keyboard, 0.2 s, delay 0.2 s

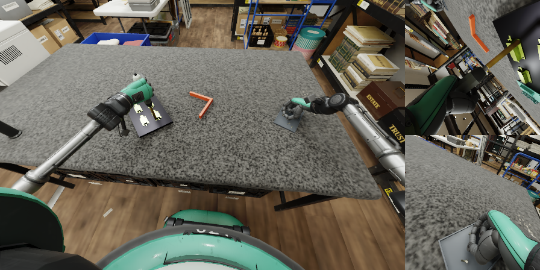R 379 512 445, -31 95 -1, -3 0 100, 0, tips 18 40 105, 19 54 107, 7 45 64, -10 42 58, -21 41 52. L -246 336 474, -34 8 94, -94 -12 -33, 0, tips 34 -64 103, 20 -39 66, 6 -38 66, -9 -34 62, -22 -32 59. Base. Camera 510, -1 83 56, 100 1 0

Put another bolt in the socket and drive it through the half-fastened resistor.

R> r1 thumb 0 1 0
